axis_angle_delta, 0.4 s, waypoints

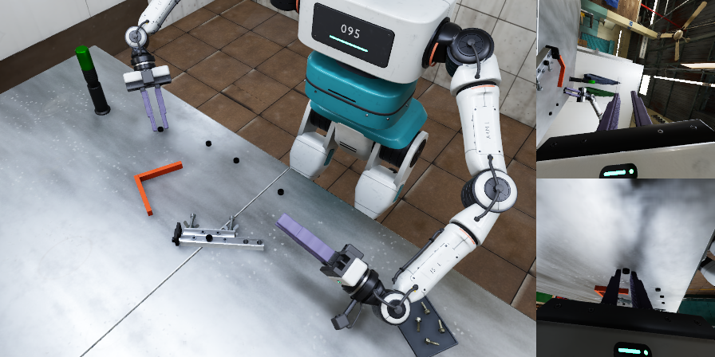R 386 -449 779, 39 59 -71, -83 55 0, 22. L 568 126 989, 7 -93 35, 35 36 87, 26. Base. Camera 1000 405 1723, -52 -38 -76, -60 80 1

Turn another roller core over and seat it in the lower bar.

right position: 0.0 0.0 0.5; rotation: -0.72 -0.56 0.40 0.1; gripper: 1.0
left position: -0.1 -0.6 0.0; rotation: 0.32 -0.95 0.00 1.6
base: 0.0 0.0 0.0
